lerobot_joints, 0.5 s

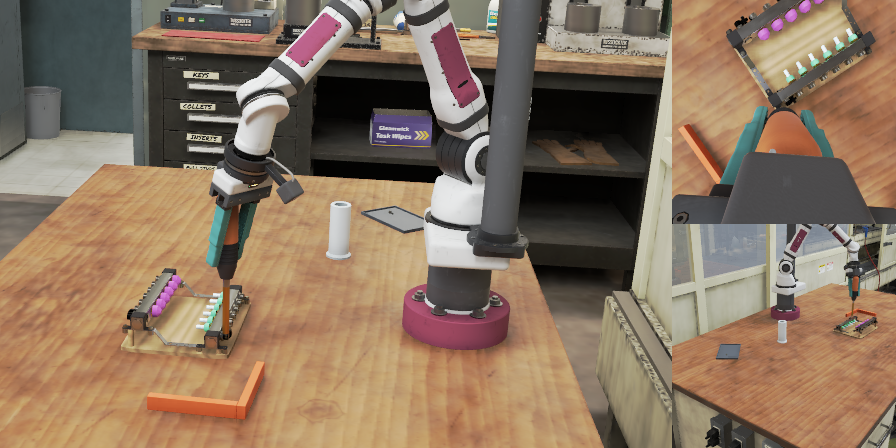R joints -34 21 112 -38 53 77, 352 154 160, 22 -20 -95, -64 -77 1, 32. Camera 150 1472 652, 3 -95 -31, -100 -5 5
{"j1.pos": -34.4, "j2.pos": 20.5, "j3.pos": 112.2, "j4.pos": -38.0, "j5.pos": 52.8, "j6.pos": 77.1, "grip.pos": 40}

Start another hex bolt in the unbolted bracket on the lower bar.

{"j1.pos": -34.8, "j2.pos": 21.9, "j3.pos": 112.3, "j4.pos": -38.2, "j5.pos": 51.3, "j6.pos": 78.8, "grip.pos": 0}
